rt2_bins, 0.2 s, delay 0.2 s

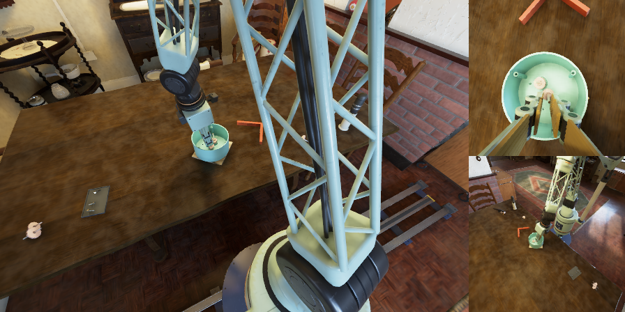R 589 64 84, 16 -16 -97, -99 -5 -15, 16. Base. Camera 49 180 670, 56 -25 -79, -41 -91 0

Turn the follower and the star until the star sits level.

0 127 127 128 119 140 188 232 128 128 128
